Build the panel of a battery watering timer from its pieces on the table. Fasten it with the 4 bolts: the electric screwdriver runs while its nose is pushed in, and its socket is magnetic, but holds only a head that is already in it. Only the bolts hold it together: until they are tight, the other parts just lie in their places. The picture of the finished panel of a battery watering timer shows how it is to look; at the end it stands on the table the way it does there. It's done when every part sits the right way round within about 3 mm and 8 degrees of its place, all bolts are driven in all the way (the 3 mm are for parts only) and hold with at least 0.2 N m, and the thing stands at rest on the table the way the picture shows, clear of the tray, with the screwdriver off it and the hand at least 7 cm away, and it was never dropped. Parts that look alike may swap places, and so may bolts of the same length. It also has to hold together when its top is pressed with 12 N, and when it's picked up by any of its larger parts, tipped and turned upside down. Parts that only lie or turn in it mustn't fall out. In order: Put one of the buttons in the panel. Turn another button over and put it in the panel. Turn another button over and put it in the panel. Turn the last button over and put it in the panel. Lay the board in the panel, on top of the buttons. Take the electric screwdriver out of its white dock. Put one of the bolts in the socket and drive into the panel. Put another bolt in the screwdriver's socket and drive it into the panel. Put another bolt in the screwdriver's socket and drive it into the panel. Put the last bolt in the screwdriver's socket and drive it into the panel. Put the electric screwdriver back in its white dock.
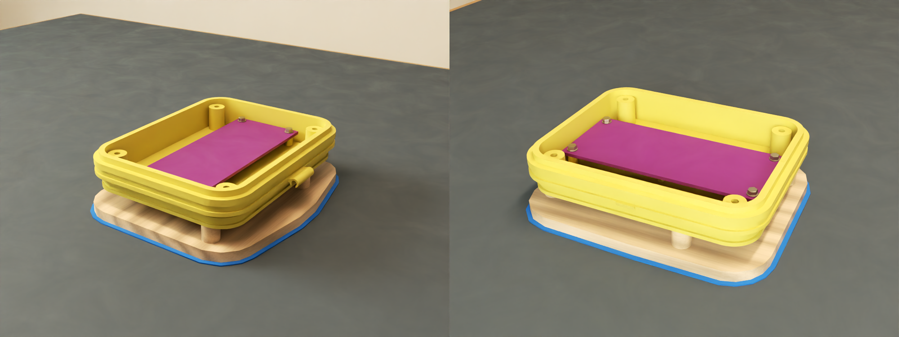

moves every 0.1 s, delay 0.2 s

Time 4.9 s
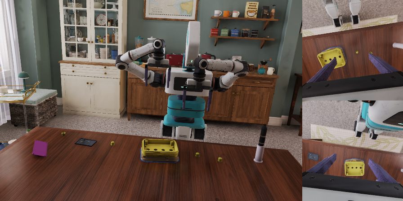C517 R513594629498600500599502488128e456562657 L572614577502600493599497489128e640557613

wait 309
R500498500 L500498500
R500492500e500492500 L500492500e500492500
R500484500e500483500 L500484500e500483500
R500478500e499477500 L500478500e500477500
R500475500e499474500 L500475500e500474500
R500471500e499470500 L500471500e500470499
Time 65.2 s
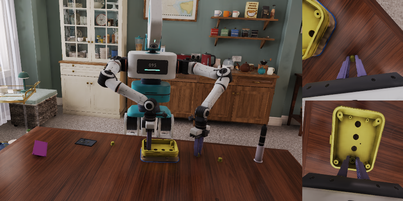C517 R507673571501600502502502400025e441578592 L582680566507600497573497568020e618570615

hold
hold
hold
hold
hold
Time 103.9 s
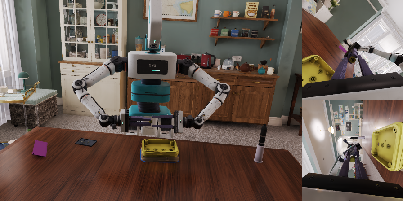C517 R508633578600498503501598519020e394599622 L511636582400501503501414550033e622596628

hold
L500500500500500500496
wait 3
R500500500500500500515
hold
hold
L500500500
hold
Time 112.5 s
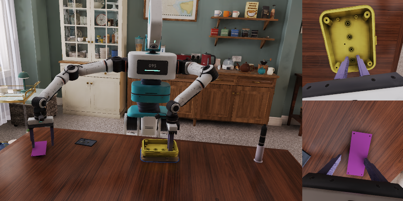C517 R354678571502600500406502467092e378578633 L542674570507600504494496600030e591564600

R494500499
hold
hold
hold
hold
hold
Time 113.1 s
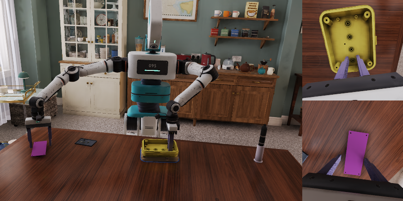C517 R351678570502600500406502467092e380579631 L542674570507600504494496600030e591564600

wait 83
R500501499
R498503498
R497505498
R496506499
R496506499500499500500
hold
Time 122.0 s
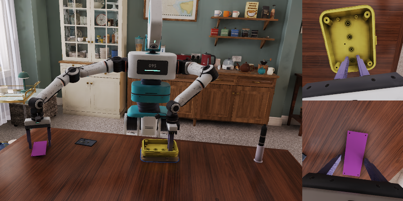C517 R350679570502600500406502467092e381581629 L542674570507600504494496600030e591564600

hold
R500500500500500501473
hold
hold
hold
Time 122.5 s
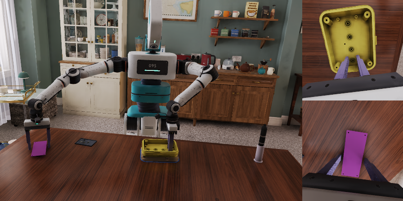C517 R350680569502600501406502466092e382582628 L542674570507600504494496600030e591564600

hold
hold
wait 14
R500495500 L500495500
R501484500 L500484500
R501471500 L500472499
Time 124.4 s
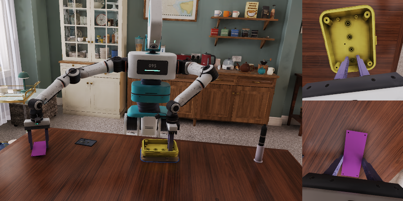C517 R350680570502600501406502466072e382582628 L542674570507600504494496600030e591564600

R501460500 L501460500
R505454500500499499500 L508455500500500500528
R512453500500498499500 L520459499500500498500
R523460500500496500500 L533467497501500497500
R536474500501492500500 L544477495502499497500
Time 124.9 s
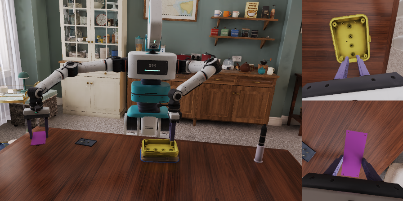C517 R351661569502600500406501465072e377573635 L545655570507600503494497600030e596554603

R545487501501490499500e496491510 L550485495501498496500
R550496503500490499500 L551488496501499495500
R552501504500490499500 L550488497501499495500
R553502502501489499500 L550488497501499495500e524505519
R553501500501489499500e503499493 L551486496500499495500
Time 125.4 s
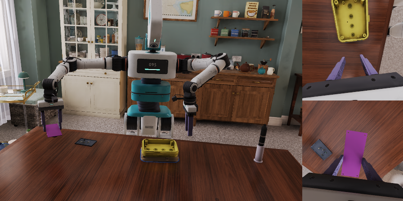C517 R373651570501600500413501451072e373567643 L570644567514599505492496600058e609547611

R553501501500489499500 L550487495501499495500e519501517
R552501501500489499500 L549486495501499495500
R551502501500489500500 L548487496501498495500
R551500499500489500500e509497481 L548486497500498495500e514504515
R551500500500490499500 L548487500500499496500
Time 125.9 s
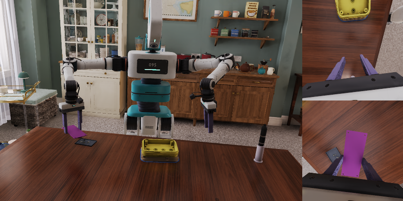C517 R402652571501600501425501433072e375567639 L597636565521597506490496599058e621548621

R552500501500490499500 L549488500500499496500
R553501501500489499500 L550487498501499495500
R553501500500489500500 L551488497501499495500
R552500500500489500500e522498471 L552488496500499495500
R552499501500489499500 L552488497500499495500
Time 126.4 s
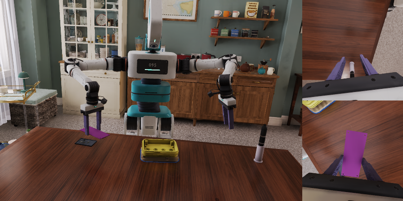C517 R431652571501600501440501420072e381567627 L624628563529596508487496599058e628550629

R552499502500489499500 L551487497500499495500
R551500503500489499500 L549487497500499495500e502508502
R550499501500490500500e531499473 L545487497500499495500
R550500500500490500500 L537489498500499496500
R550501500500489500500 L526490497500499497500
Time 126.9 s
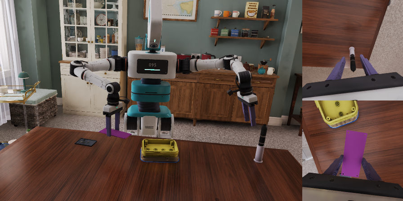C517 R459652572501600501459501409072e394568611 L652621561536593508485497599058e630551632

R549502501500489499500 L515495498
R550501500500489499500 L506498499
R552500501500489499500
R553499503500490499500
R553499503499490499500e546500488
